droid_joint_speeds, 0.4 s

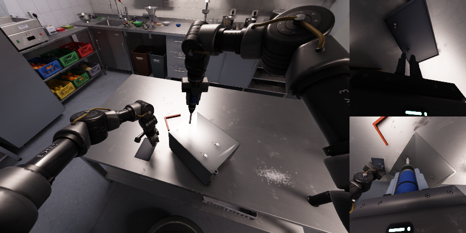R joints 109 2 -115 66 -75 26 -27, 616 -88 1106, 1 -1 -100, 0 -100 1, 37. L joints 67 9 -93 53 -71 -14 76, 575 134 801, 0 0 -100, 84 54 0, 12. Torso joints 827. Base. Camera 129 0 1522, 68 0 -73, -1 -100 0

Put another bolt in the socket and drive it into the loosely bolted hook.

[0.00, 0.00, 0.00, 0.00, 0.00, 0.00, 0.00, 1.00, 0.00, 0.00, 0.00, 0.00, 0.00, 0.00, 0.00, 0.89, 0.000, 0.000, 0.000, 0.000]
